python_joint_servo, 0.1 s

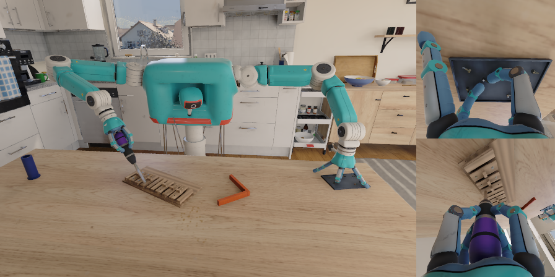R joints 82 80 -91 131 82 -37 -13, 395 -195 155, 24 49 -84, 5 86 51, 29, tips 0 -21 123, 21 0 122, 0 21 122, -21 0 122. L joints 19 95 -54 84 -78 53 141, 309 653 5, 0 0 -100, -85 52 0, 12, tips 0 13 111, 94 0 111, 0 -13 111, -95 0 110. Torso joints 415. Base. Camera 1140 234 535, -91 -12 -40, -13 99 -2
right.servo_j([1.427, 1.398, -1.590, 2.291, 1.436, -0.639, -0.220])
right.gripper.move(0.029)
right.move_thumb(0.000, -0.021, 0.123)
right.move_index(0.021, 0.000, 0.122)
right.move_middle(0.000, 0.021, 0.122)
right.move_ring(-0.021, 0.000, 0.122)
left.servo_j([0.334, 1.659, -0.948, 1.464, -1.368, 0.932, 2.453])
left.gripper.move(0.012)
left.move_thumb(0.000, 0.013, 0.111)
left.move_index(0.094, 0.000, 0.111)
left.move_middle(0.000, -0.013, 0.111)
left.move_ring(-0.095, 0.000, 0.110)
torso.move(0.415)
base.move(0.000, 0.000, 0.000)

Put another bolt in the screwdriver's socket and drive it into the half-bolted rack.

right.servo_j([1.428, 1.392, -1.590, 2.288, 1.434, -0.641, -0.216])
right.gripper.move(0.014)
right.move_thumb(0.001, 0.002, 0.111)
right.move_index(-0.009, -0.002, 0.104)
right.move_middle(0.003, -0.010, 0.103)
right.move_ring(0.009, -0.002, 0.103)
left.servo_j([0.330, 1.649, -0.950, 1.456, -1.372, 0.925, 2.450])
left.move_index(0.097, 0.000, 0.107)
left.move_ring(-0.096, 0.000, 0.108)
base.move(0.000, 0.000, -0.001)
